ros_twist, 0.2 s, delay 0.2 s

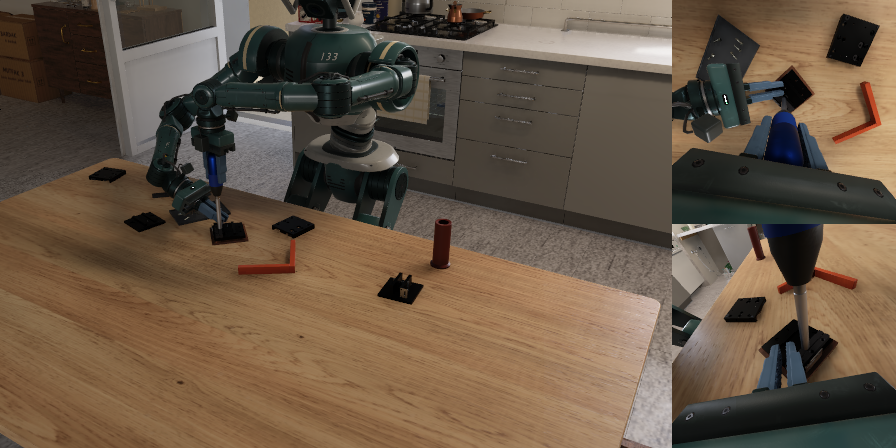R 424 -78 797, -14 87 -47, 99 17 1, 9. L 449 -60 929, 0 0 -100, 12 99 0, 35. Base. Camera 1541 1026 1551, -74 -50 -45, -55 83 0

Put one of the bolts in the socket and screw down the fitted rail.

right_twist: {linear: {x: 0.000, y: 0.000, z: 0.000}, angular: {x: 0.00, y: 0.00, z: 0.00}}
right_gripper: {position: 0.010}
left_twist: {linear: {x: -0.002, y: -0.002, z: 0.000}, angular: {x: 0.00, y: 0.00, z: 0.00}}
left_gripper: {position: 0.000}
cmd_vel: {linear: {x: 0.000, y: 0.000}, angular: {z: 0.00}}
